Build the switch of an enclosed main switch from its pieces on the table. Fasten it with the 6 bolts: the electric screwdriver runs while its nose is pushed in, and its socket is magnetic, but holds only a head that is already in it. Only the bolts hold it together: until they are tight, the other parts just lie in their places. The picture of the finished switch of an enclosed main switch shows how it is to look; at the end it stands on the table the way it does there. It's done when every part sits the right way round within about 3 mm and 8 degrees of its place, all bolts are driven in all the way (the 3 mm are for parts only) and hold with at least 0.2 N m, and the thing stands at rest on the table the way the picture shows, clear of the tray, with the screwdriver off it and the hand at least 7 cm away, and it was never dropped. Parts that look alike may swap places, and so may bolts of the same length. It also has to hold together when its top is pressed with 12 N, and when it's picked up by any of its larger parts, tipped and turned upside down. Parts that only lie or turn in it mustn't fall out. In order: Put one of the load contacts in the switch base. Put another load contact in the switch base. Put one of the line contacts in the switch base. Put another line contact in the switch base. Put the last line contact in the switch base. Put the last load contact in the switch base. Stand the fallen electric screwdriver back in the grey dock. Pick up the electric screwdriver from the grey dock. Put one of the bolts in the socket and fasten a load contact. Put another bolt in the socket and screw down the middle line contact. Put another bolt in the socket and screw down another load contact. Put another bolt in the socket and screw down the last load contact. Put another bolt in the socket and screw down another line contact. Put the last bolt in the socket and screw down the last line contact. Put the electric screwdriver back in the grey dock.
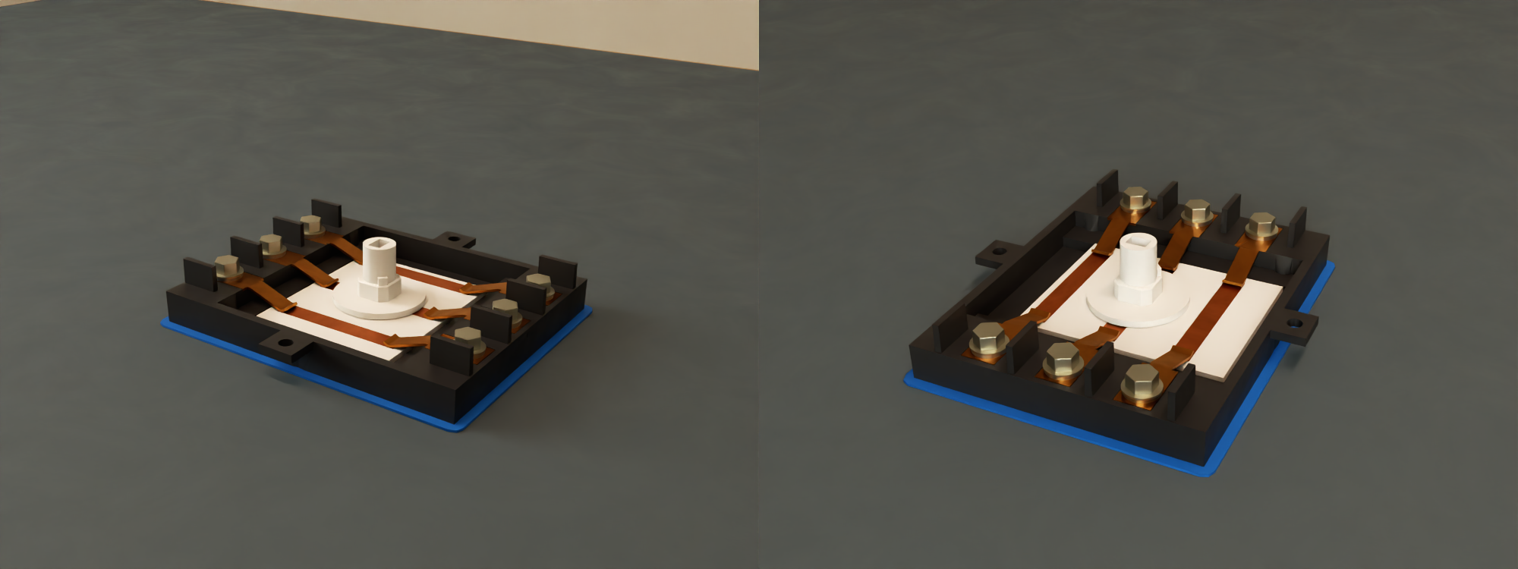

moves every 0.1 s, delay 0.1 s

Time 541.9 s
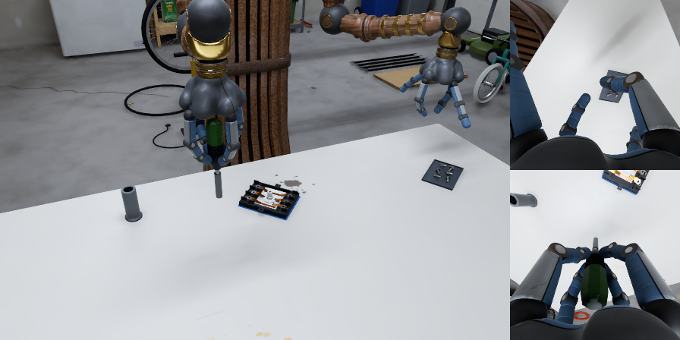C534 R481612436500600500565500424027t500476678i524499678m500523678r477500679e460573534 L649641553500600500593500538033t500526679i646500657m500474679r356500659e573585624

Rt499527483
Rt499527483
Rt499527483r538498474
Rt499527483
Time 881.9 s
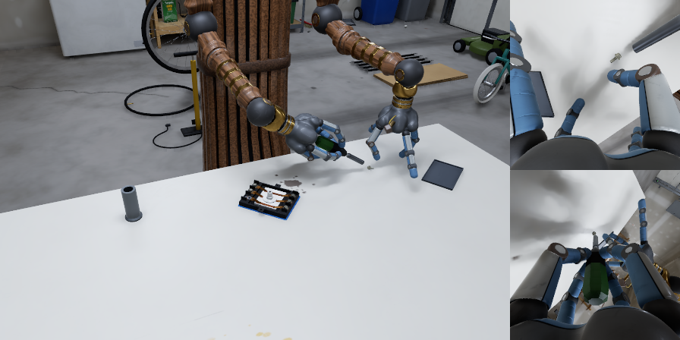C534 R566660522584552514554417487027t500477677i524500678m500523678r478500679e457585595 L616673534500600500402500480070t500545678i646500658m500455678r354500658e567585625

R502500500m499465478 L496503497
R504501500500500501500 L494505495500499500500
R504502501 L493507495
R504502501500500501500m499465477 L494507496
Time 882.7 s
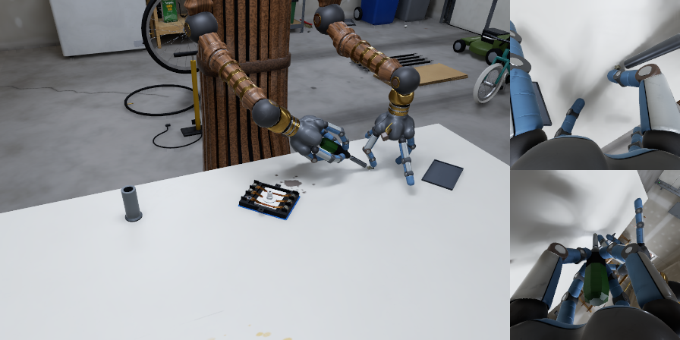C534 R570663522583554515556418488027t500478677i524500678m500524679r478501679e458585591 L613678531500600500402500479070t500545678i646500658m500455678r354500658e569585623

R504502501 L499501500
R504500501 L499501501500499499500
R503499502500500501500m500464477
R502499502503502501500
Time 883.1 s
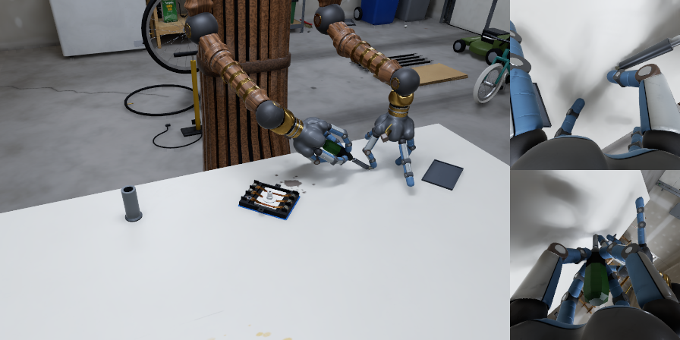C534 R572664522582555515556418487027t500478677i524500678m500524679r478501679e458585590 L613678531500600500402500478068t500543677i646500658m500455678r354500658e569585623

R502499502507505501500 Lt500502501
R502500501513509502500t500527482
R501500501519513504500 Lt500503501
R500500501522514504500
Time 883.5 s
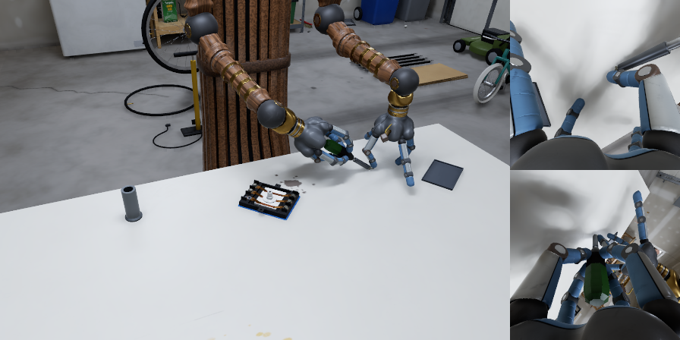C534 R572664522582555515557424469027t500478677i524500678m501524679r478501679e458585590 L613678531500600500402500478068t500543677i646500658m500455678r354500658e569585623

R500501501522515504500 Lt500504502
R500501501523515504500
R500501502523515504500
R501501502522515504500
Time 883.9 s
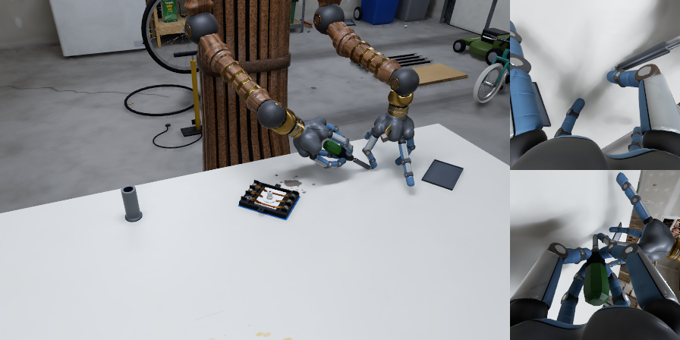C534 R572665522582555515550444434027t500478677i524500678m500524679r478501679e458585590 L613678531500600500402500478068t500544677i646500658m500455678r354500658e569585623

R500500501522514504500m500464476 Lt500504501
R500500501519512503500 L499501501
R500501501514509501500 Lt500505501
R499502502502501497500
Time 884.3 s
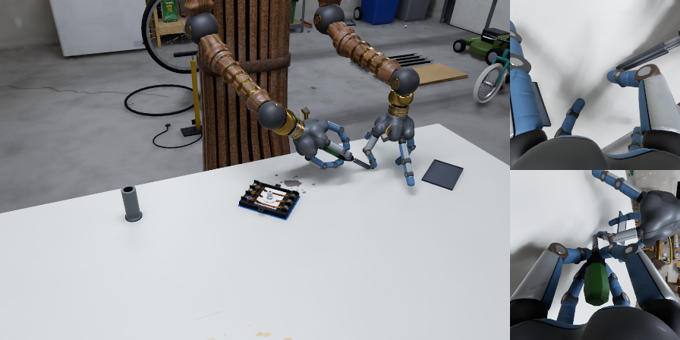C534 R572665522582555516536471412027t500478677i524500678m500524679r478501679e459585589 L613678531500600500402500478069t500544677i646500658m500455678r354500658e569585623

R499503501488492494500 Lt500505502
R498503500480488492500
R498503500477486490500 Lt500505502
R497504500476486490500
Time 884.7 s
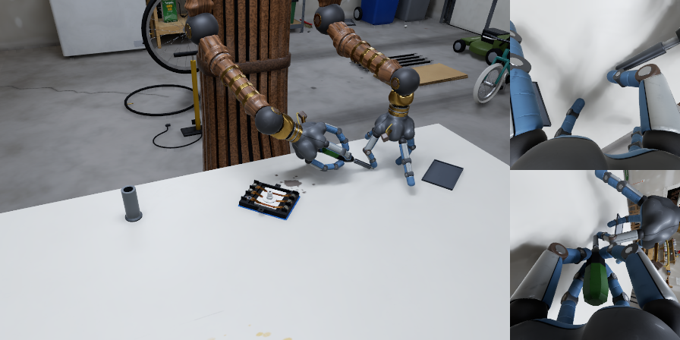C534 R572667522586549516542451424027t500478677i524500678m500524679r478501679e459585588 L613678531500600500402500478069t500544677i646500658m500455678r354500658e569585623

R497505500476487491500 Lt500506502
R498504500479489491500
R498503500483492492500
R499504501495497495500
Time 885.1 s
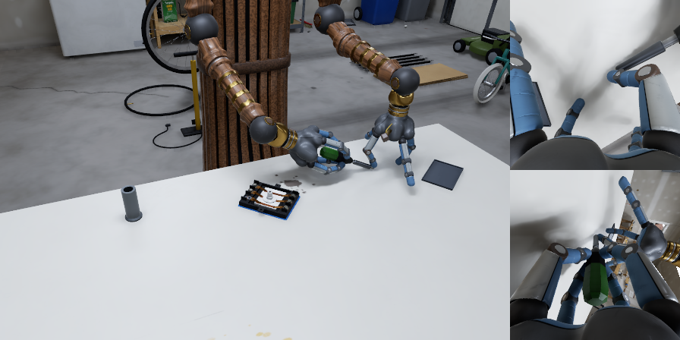C534 R571669522590541516544423454027t500478677i524500678m500524679r478500679e459585585 L613678531500600500402500478069t500544677i646500658m500455678r354500658e569585623

R499505501507503497500 Lt500506502
R499505501514506499500
R500504501516506500500
R501503501513505499500 L499500501t500507502
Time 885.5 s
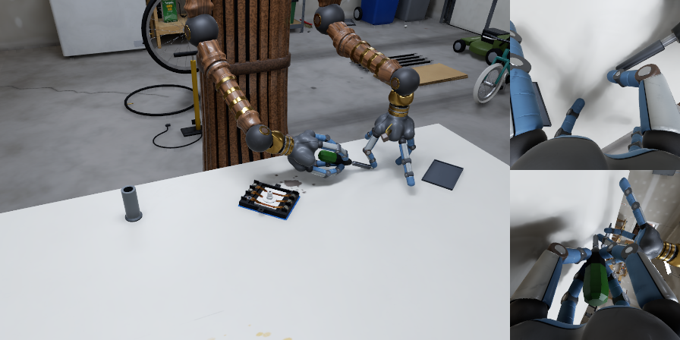C534 R570671522592536516539427444027t500478677i524500678m500524679r478501679e459585581 L613678531500600500402500478069t500544677i646500658m500455678r354500658e569585623

R501502502510503500500 L499498502
L500496502
L501495503t500504501
R500496502500500501500 L502493505
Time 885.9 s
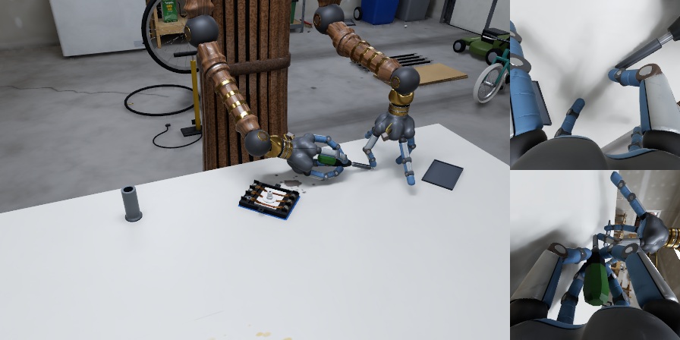C534 R570672522593534517536434434027t500478677i524500678m500524679r478501679e460585579 L613677531500600500402500478073t500548679i646500658m500455678r354500658e568585623

R498493501500500502500 L504491507t500500501
R497490500499500504500 L505491507t500496499
R496488500499500505500 L504493505t500495498
R494485499499500506500r538499473 L502496503
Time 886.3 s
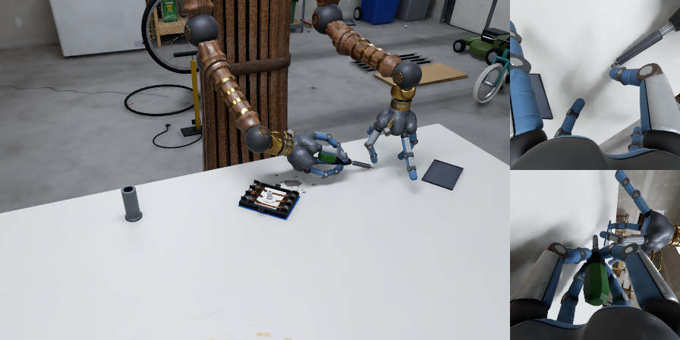C534 R570669522591538517539435435027t500478677i524500678m500524679r478501679e459585585 L615674534500600500402500478073t500548679i646500658m500455678r354500658e567585625

R493483499498500507500t499527483 Lt500498499
R494482499498500507500t499527483
R494484499499500507500t499527483
R496489499499500504500t499527483
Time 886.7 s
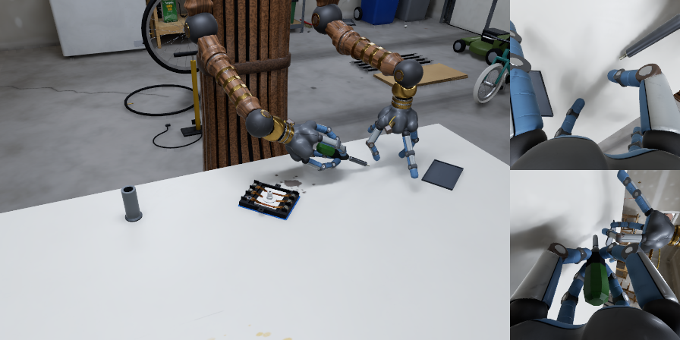C534 R567663521586548516546438436027t500478677i524500678m500524679r478501679e457585592 L616673534500600500402500478070t500545677i646500658m500455678r354500658e567585625

R498494501499500501500
hold
hold
hold
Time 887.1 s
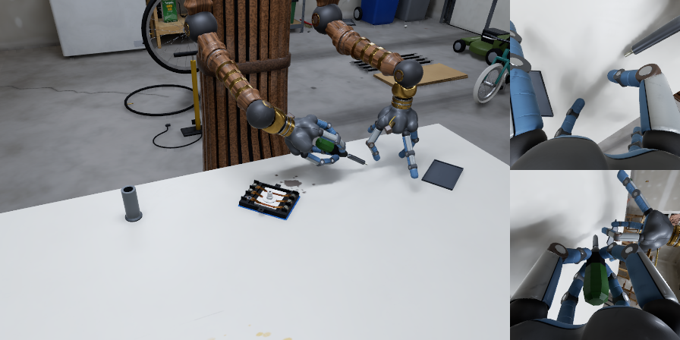C534 R566661521585551515548439437027t500478677i524500678m500524679r478501679e457585593 L616673534500600500402501478070t500545677i646500658m500455678r354500658e567585625

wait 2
Rt499527483
Rt499527483
Rt499527483
Rt499527483
Rt499527483
Rt499527483
Rt499527483
Rt499527483
Rt499527483
Rt499527483
Rt499527483
Rt499527483
Rt499527483
Rt499527483
Rt499527483m500463475
Rt499527483
Rt499527483
Rt499527483
Rt499527483
Rt499527483
Rt499527483
Rt499527483
Rt499527483
Rt499527483
Rt499527483
Rt499527483
Rt499527483
Rt499527483
Rt499527483
Rt499527483i464500477
Rt499527483
Rt499527483
Rt499527483
Rt499527483
Rt499527483r538500473
Rt499527483
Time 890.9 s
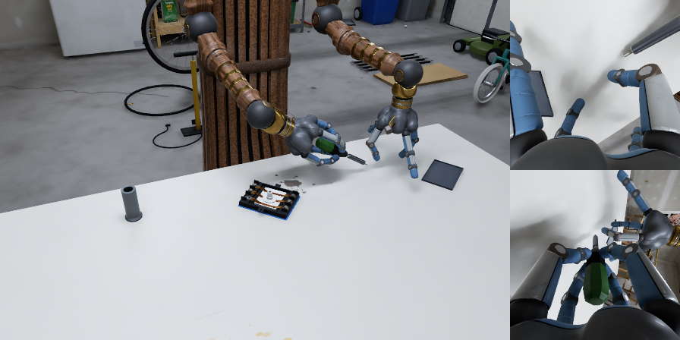C534 R566661521585551515548439437027t500477677i524500678m500524679r478501679e457585593 L616673534500600500402501478070t500545677i646500658m500455678r354500658e567585625

Rt499527483
Rt499527483
Rt499527483r538499473
Rt499527483
Rt499527483
Rt499527483
Rt499527483
Rt499527483
Rt499527483
R497498499500500501500t499527483 L501497502t500498499m500503499
R492495497499500502500t499527483 L505493505t500494498i497500502m500507498r505500504
R485490495498501503500t499527483e502499509 L511488508t500489496i494500505m500515495r507500506
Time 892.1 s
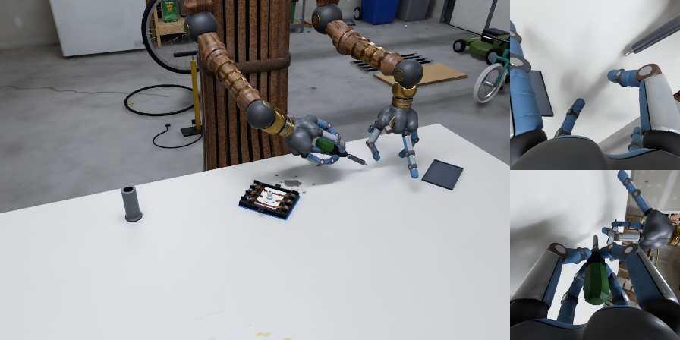C534 R565661520584552515549439437027t500477677i524500678m501524679r478501679e457585594 L616672535500600500402501478068t500544677i646500658m500457677r354500658e567585625

R477486492497501506500t499527483 L517481513t500483493i493500506m500524490r508500506
R469482488496501508500t499527483 L522474517t500486493i492500506m500521490r508500506
R462480484495501510500t499527483 L526470518t500484491i492500506m500523486r508500506
R457480482495502511500t499527483i464500476 L526470517500500500500t500509502i507500494m500493494r491500493
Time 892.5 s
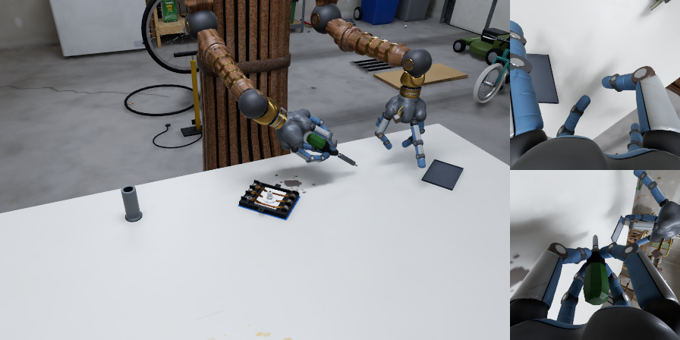C534 R554655516579561511554441439027t500477677i524500678m501524679r478501679e457584601 L625663541500600500402500478028t500527670i637500665m500480668r364500665e566585627

R456481482495502511500t499527483 L521474515t500509496m500484497
R455483482495502511500t499527483 L515481511t500509496m500482501
R455484481494502512500t499527483 L508488506t500502495m500490501
R454486481494501512500t499527483 L503494503t500500497r499500499
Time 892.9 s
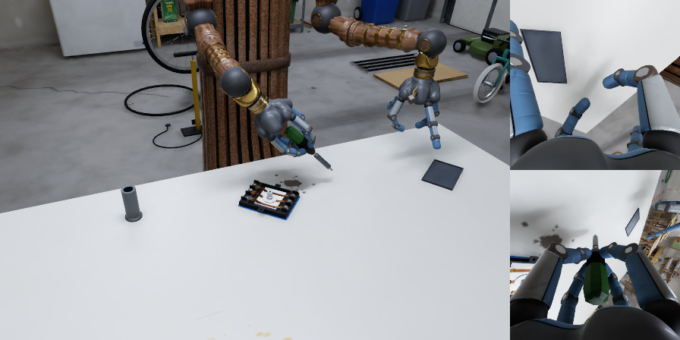C534 R534647507567574502561446442027t500477677i524500678m501524679r478501679e456584605 L633653546500600499402500479044t500533665i645500658m500469663r354500658e567585627

R454488480494501512500t499527483
R454490480494502512500t499527483
R453492480494502512500t499527483e502501496
R453494480494502512500t499526483
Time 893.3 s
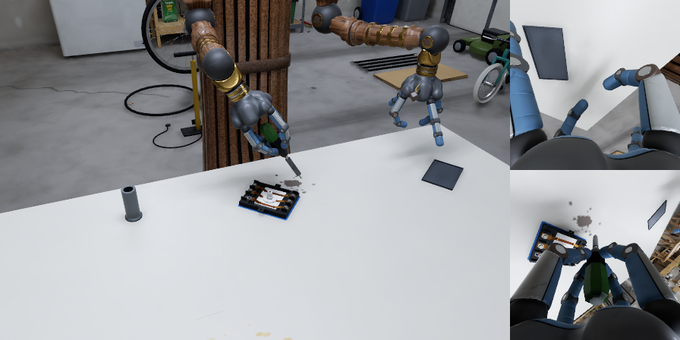C534 R513643498553585494569453445027t500477677i524500678m501524679r479501679e455584605 L634652547500600500402500478046t500533663i646500658m500467663r354500658e567585627

R453495480494502512500t499526483
R457497482494502512500t499526483
R465499485495502510500t499527483
R474500489497501507500t499526483
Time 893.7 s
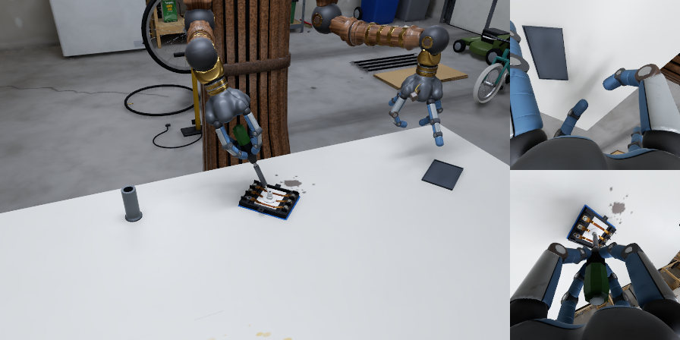C534 R493642489537592484575461447027t500477677i524500678m501524679r479501678e455584603 L634652547500600500402500478046t500533663i646500658m500467663r354500657e567585627

R484499493498501505500t499526483
R492499497t499526483
R497499499499500501500t499526483m499463474
Rt499526483
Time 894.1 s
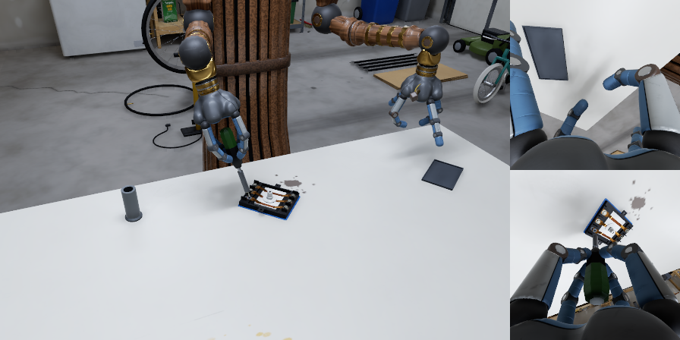C534 R487643486532593482577464447027t500477677i524500678m501524679r479501678e455584603 L634652547500600500402500478046t500533663i646500658m500467663r354500657e567585627

Rt499526483
Rt499526483
Rt499526483
Rt499526483
Rt499526483
Rt499526483
Rt499526483
Rt499526483
Rt499526483
Rt499526483
Rt499526483
Rt499526483
Rt499526483
Rt499526483i464501476
Rt499526483
Rt499526483
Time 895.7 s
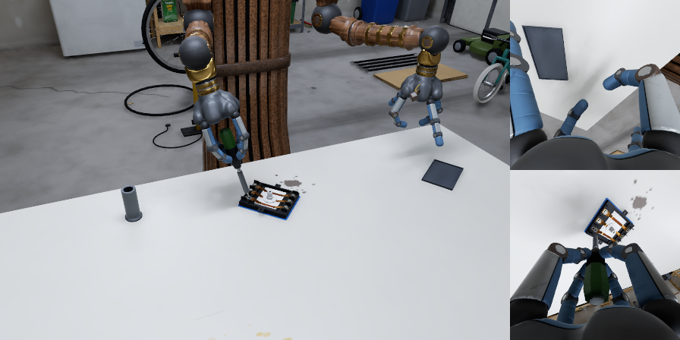C534 R487643486532593482577464447027t500477677i524500678m501524678r479501679e455584603 L634652547500600500402500478046t500533663i646500658m500467663r354500657e567585627

Rt499526483
Rt499526483
Rt499526483
Rt499526483
Rt499526483
Rt499526483
Rt499526483
Rt499526483
Rt499526483
Rt499526483
Rt499526483
Rt499526483
Rt499526483
Rt499526483
Rt499526483
Rt499526483
Rt499526483
hold
Rt499526484m499462474
Rt499526484
hold
hold
Rt499526483
Rt499526483
Ri464500476
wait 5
R500499503
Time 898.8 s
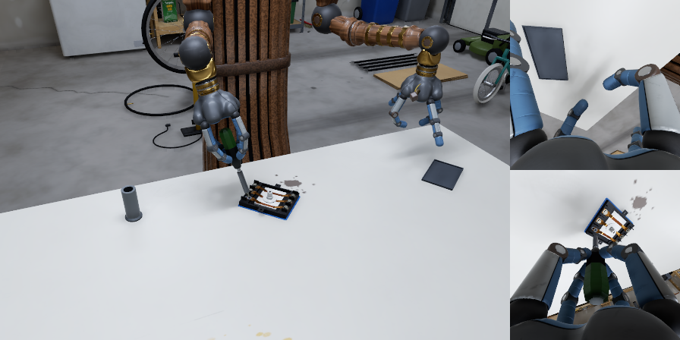C534 R487643486532593482577464447027t500477677i524500678m500524678r478501679e455584603 L634652547500600500402500478046t500533663i646500658m500467663r354500657e567585627

R500500504
R501502505t499526484
R502504506501500500500t499526484
R501504506
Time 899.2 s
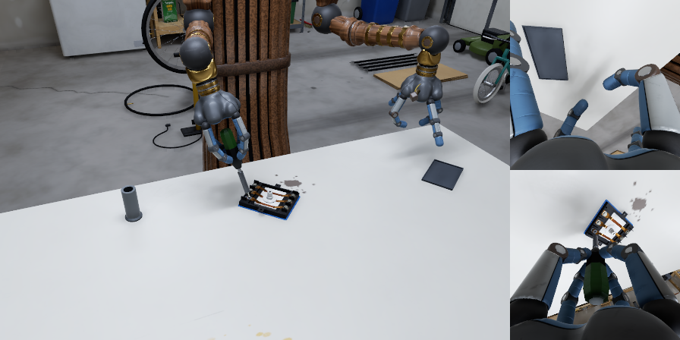C534 R488645488531593482577464447027t500477677i524500678m500524678r478501679e455584604 L634652547500600500402500478046t500533663i646500658m500467663r354500657e567585627

R500503503
R500503502
R500502501
R499501502
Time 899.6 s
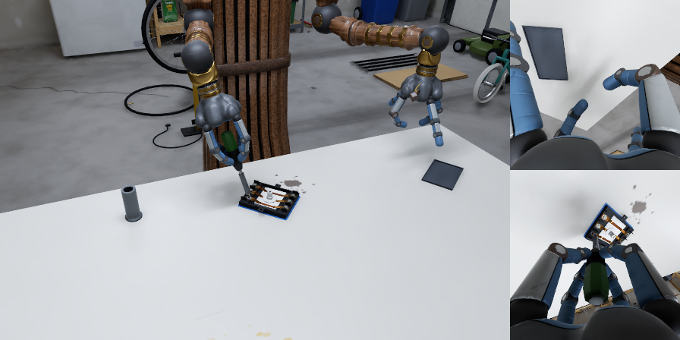C534 R488646488531593482577464447027t500477677i524500678m500524678r478500679e455584604 L634652547500600500402500478046t500533663i646500658m500467663r354500657e567585627

R497500502
R496500502
R496499502
R496498503
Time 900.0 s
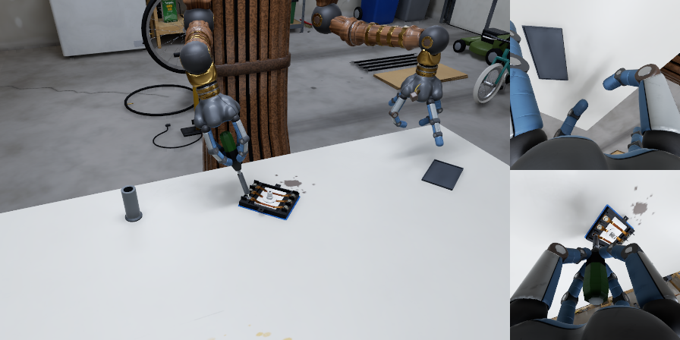C534 R487647489532593483577464447027t500477678i524500678m500523678r478500679e455584605 L634652547500600500402500478046t500533663i646500658m500467663r354500657e567585627

R496498503t499526483
Rt499526483r537499474
R497498502t499527483
R498498501500500501500t499526483
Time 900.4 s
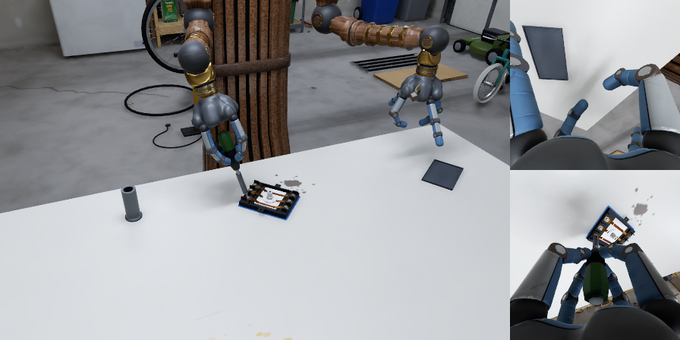C534 R485647490532593482577464447027t500477678i524500678m500523678r478500679e455584606 L634652547500600500402500478046t500533663i646500658m500467663r354500657e567585627

R499498501t499526483
Rt499526483
Rt499526483m500463474
R501499500t499526483
R502499500501500501500t499526483
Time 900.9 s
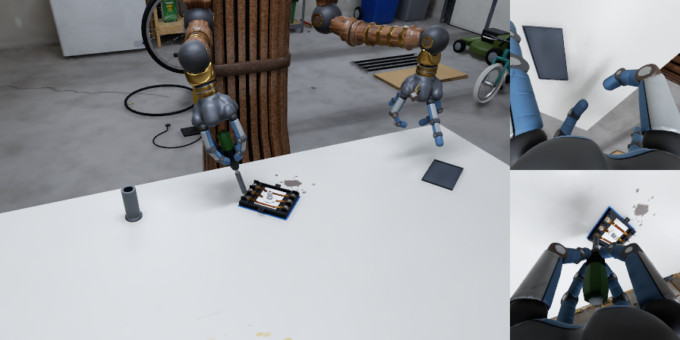C534 R485647490531593482577465447027t500477678i524499678m501523678r478500679e455584606 L634652547500600500402500478046t500533663i646500658m500467663r354500657e567585627

R504498499502500504500t499526483
R506496497502500506500t499526483
R509496496503500506500t499526483
R510496497504500507500t499526483
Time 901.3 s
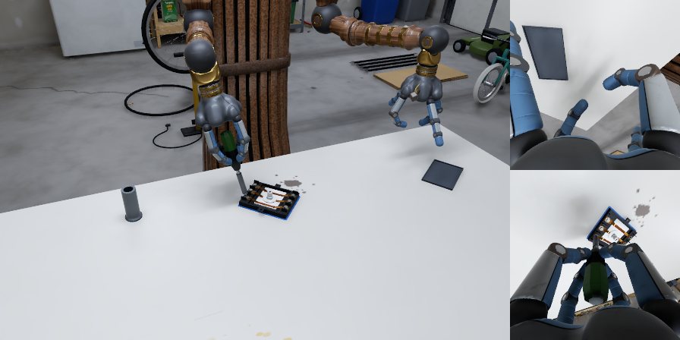C534 R488646488525596485579471446027t500477677i524499678m501523678r478500679e455584601 L634652547500600500402500478046t500533663i646500658m500467663r354500657e567585627

R510497496503500508500t499526484
R510497496503500508500
R510497496504500507500
R511497496504499507500t499526483
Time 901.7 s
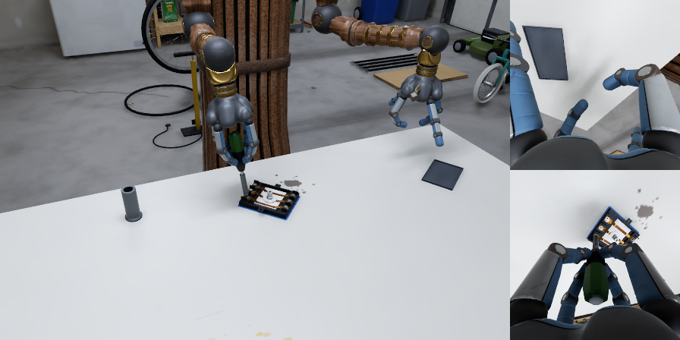C534 R492646487513599491582484445027t500477677i524500678m501523678r478500679e455585592 L634652547500600500402500478046t500533663i646500658m500467663r354500657e567585627

R510498496503499508500t499526483
R508499497503500507500
R505499498502500505500
R503498499501500503500
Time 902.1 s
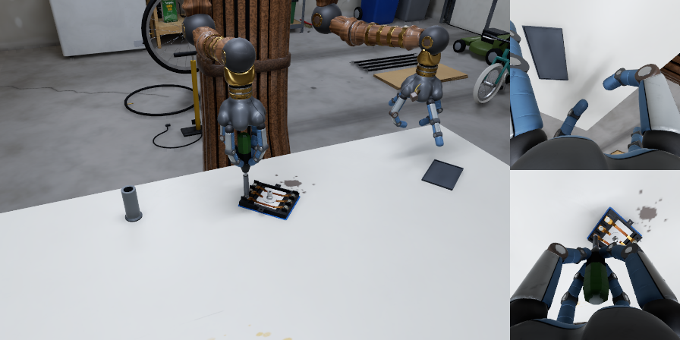C534 R496646485502600496583496445027t500477677i524500678m501523678r479500679e457585585 L634652546500600500402500478046t500533663i646500658m500467663r354500657e567585627

hold
hold
hold
hold
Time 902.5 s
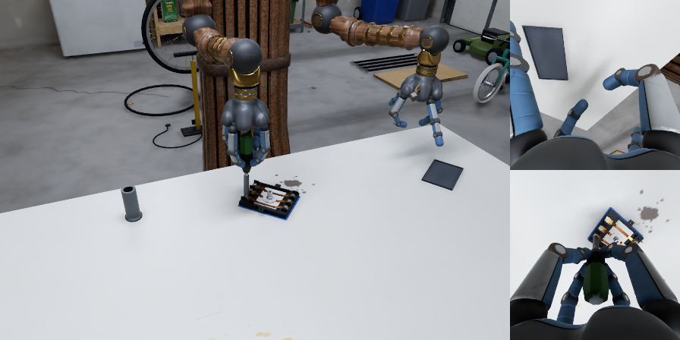C534 R496646485500600496583498445027t500477677i524500678m501523678r479500679e457585584 L634652547500600500402500478046t500533663i646500658m500467663r354500657e567585627

hold
hold
hold
hold
Rm499462474
hold
hold
hold
hold
Rt499526484
Rt499526484
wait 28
R499499501
Rt499526483
R500500501t499526483
R500501501t499526483
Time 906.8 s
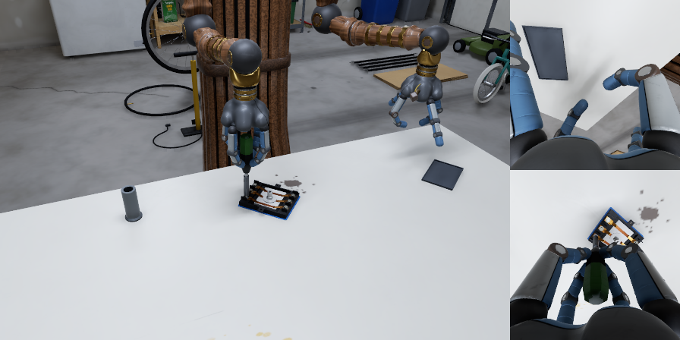C534 R496646485500600496583498445027t500477677i524500678m500523678r478500679e457585584 L634652547500600500402500478046t500533663i646500658m500467663r354500657e567585627

R500502501t499526484
R499502501t499526484
R499503501t499526484
R499503501t499526484
